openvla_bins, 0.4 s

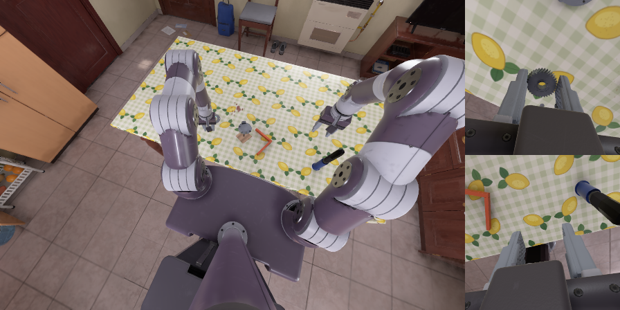R 390 -106 679, 1 36 93, 91 39 -16, 50. L -138 -159 919, -1 36 93, 100 -4 2, 38. Base. Camera 884, 0 -37 -93

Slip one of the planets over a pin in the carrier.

128 128 128 128 128 128 135 198 117 105 129 145 169 2 128 128 128
